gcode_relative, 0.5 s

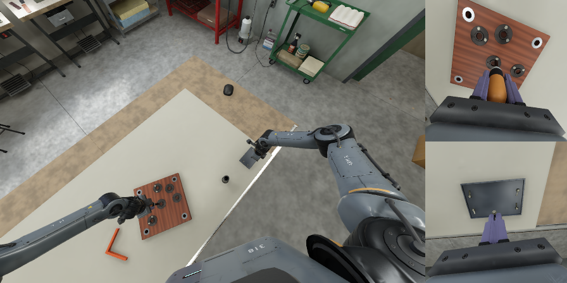R 366 -376 65, -6 -5 -100, 58 -81 0, 3. L 276 324 170, 0 1 -100, 98 21 0, 31. Base. Camera 213 -17 1022, 35 -11 -93, -30 -95 0

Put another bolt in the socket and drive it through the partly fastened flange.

T1 G91 G1 X-12.7 Y105.5 Z27.7 A13.0 B-17.7 C-2.2 S0.2
T2 G91 G1 X5.5 Y-86.4 Z54.2 A-2.1 B-2.5 C0.1 S0.3
